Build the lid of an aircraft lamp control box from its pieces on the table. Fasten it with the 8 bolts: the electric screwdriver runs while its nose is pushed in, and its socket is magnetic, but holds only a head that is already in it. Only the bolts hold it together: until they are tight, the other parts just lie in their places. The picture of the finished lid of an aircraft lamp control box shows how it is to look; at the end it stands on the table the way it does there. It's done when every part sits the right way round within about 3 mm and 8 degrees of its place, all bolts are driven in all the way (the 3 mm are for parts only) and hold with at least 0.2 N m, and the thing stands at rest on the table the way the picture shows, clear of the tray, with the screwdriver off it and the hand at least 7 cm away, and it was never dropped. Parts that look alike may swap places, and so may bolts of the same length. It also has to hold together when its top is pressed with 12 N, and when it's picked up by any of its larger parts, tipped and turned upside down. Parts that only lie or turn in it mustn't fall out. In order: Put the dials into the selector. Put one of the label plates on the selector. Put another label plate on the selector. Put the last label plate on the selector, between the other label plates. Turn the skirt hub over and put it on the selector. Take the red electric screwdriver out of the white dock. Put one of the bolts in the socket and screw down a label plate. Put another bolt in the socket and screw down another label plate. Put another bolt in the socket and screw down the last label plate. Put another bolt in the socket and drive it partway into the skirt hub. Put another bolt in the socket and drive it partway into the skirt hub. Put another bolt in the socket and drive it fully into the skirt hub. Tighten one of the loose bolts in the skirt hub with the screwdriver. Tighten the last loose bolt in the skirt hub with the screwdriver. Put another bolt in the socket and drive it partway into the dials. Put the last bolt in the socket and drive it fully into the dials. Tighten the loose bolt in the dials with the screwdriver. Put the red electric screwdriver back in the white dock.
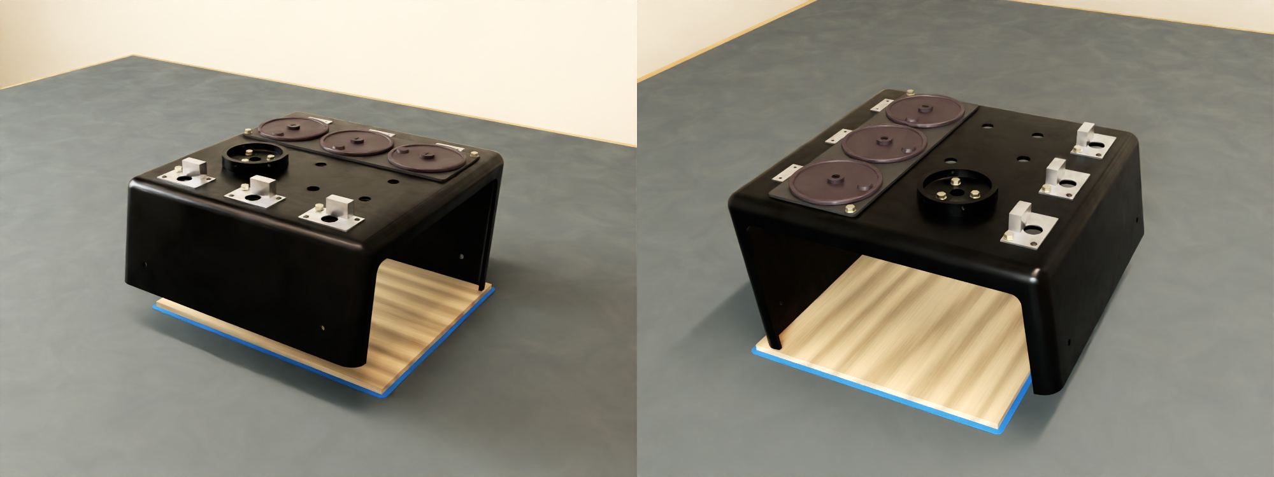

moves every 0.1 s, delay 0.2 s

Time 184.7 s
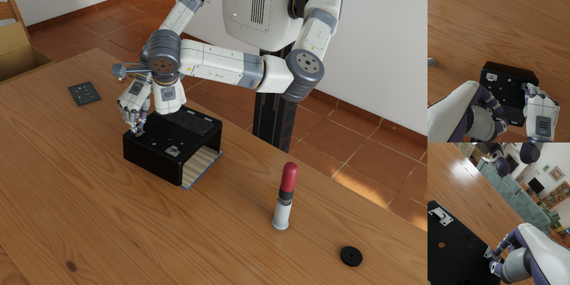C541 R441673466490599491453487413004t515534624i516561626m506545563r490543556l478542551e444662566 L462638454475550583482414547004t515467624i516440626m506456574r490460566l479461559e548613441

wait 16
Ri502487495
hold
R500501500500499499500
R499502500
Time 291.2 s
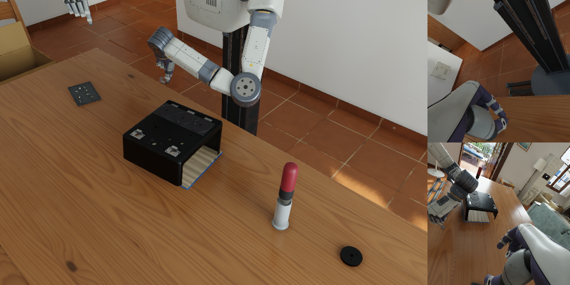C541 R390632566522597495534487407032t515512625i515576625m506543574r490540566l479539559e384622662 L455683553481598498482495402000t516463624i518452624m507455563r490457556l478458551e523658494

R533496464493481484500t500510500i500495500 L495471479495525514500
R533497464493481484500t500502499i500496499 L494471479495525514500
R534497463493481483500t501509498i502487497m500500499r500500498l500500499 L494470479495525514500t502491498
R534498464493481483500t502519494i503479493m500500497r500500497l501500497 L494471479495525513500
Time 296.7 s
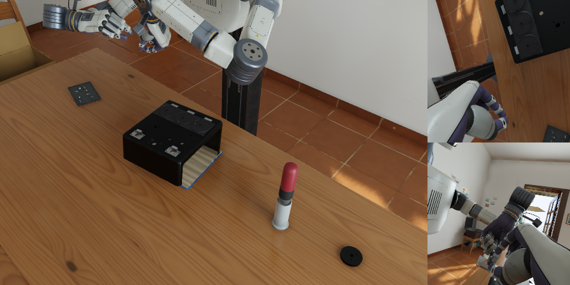C541 R429628527576565511562434457009t515530624i515564626m507543574r490540566l479539560e393645601 L443637523439567542424436491000t517463624i518452624m507455563r490457556l478458551e520623474

R508507502497501502500
R512510504496502503500
R514513504496502503500
R514513503496502502500
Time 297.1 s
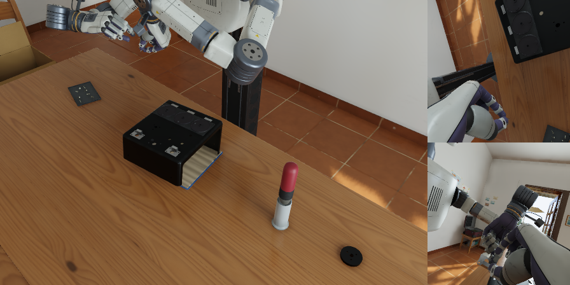C541 R431630528575566508563434459009t515530624i515564626m507543574r490540566l479539560e393647603 L443637523439567542424436491000t517463624i518452624m507455563r490457556l478458551e520623474

R512511501
R510508501499501501500
R508506500
R505505501
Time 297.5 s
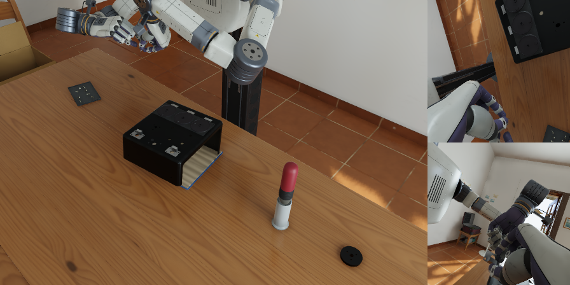C541 R436635528573568503564434460009t515530624i515564626m507543574r490540566l479539560e395651606 L443637523439567542424436491000t517463624i518452624m507455563r490457556l478458551e520623474

R503504500
R502503500
R502501500
hold
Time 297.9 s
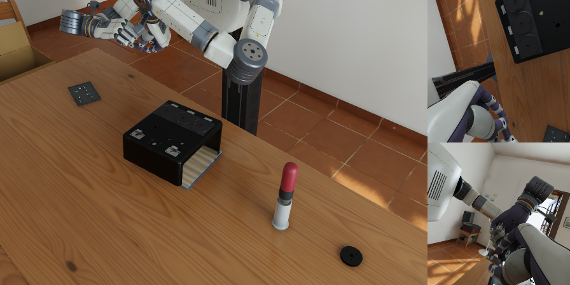C541 R438637528572569503564434460009t515530624i515564626m507543574r490540566l479539560e396653607 L443637523439567542424436491000t517463624i518452624m507455563r490457556l478458551e520623474

R501500500
Rt500503500i500496500
Ri500496499r500500499
Rt500508498i501492498m500500498r500500498l500500498
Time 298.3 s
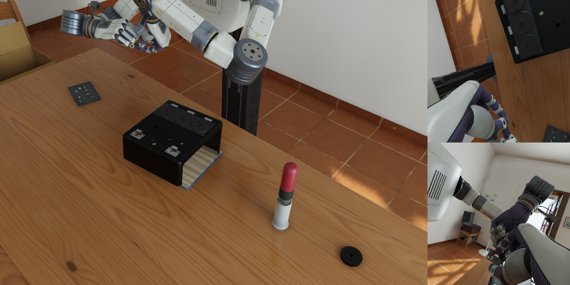C541 R439637529573569503564434460009t515530624i515564626m507543574r490540566l479539560e396653607 L443637523439567542424436491000t517463624i518452624m507455563r490457556l478458551e520623474

Rt501511497i502489497m500500497r500500497l500500497
Rt501510497m500500497r500500497l501500497
Ri501494498m500500497r500500497l501501497
Ri501494498m500500497r500500497
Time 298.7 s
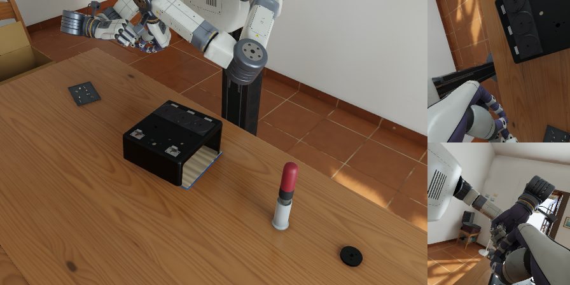C541 R439637529573569503564434460000t515537623i516556624m507544572r490540564l479539558e396653607 L443637523439567542424436491000t517463624i518452624m507455563r490457556l478458551e520623474

Rt501507498m500500497r500500497l500500498
Rm500500497r500500497l500500498
Ri501493498m500500497l500500498
Rt500508498m500500497r500501497l500501498
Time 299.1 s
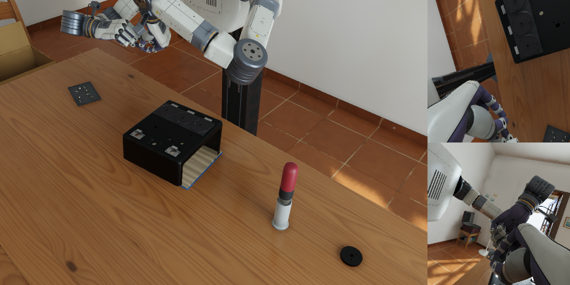C541 R439637528573569503564434460000t516537623i517556624m507544569r491540560l479540555e396653607 L443637523439567542424436491000t517463624i518452624m507455563r490457556l478458551e520623474

Rm500500497l500501498
Rm500500497
Rt501509497i501492497m500501498r499501499l500501499
Rm500501498
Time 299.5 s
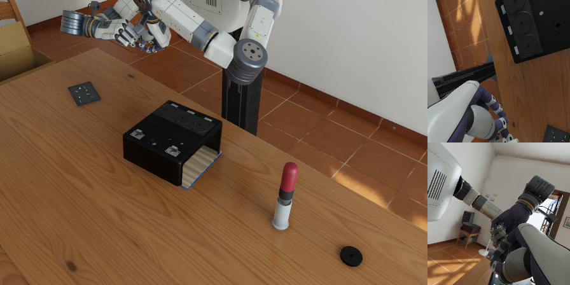C541 R439637529573569503564434460000t515537623i517555624m507544565r491541557l479541552e396653607 L443637523439567542424436491000t517463624i518452624m507455563r490457556l478458551e520623474

Rr499501499l500501499
Rr500501499
Rr500502499
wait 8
Lt501492497
Lt501493498i500508497
Lt501497499i500503499
Lt500501500i500499500
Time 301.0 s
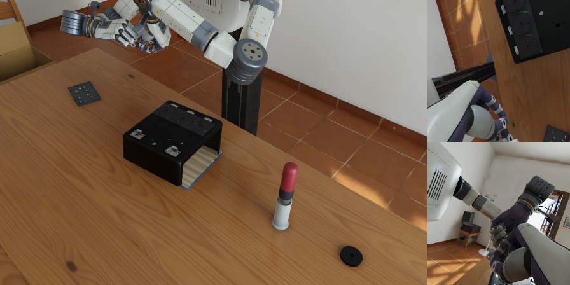C541 R439637529573569503564434460000t516537623i516555624m507545563r490543556l478542551e396653607 L443637523439567542424436491000t517463624i518452624m507455563r490457556l478458551e520623474

Lt501503500i501497500
Lt500504500i500496500
hold
Lt500501500i500494500m500501502r500501502l500501501
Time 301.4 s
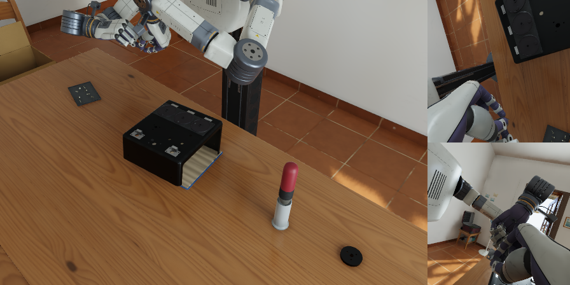C541 R439637529573569503564434460000t516537623i516555624m507545563r490543556l478542551e396653607 L443637523439567542424436491000t517465624i518450624m507455563r490457556l478458551e520623474

Lt499499501i499493501m500501506r500502504l500502504
Lt499499500m500501505r501503505l500501503
L502498498t499500500i498496501m500500506r500501506l501501505
L504495497r500500504
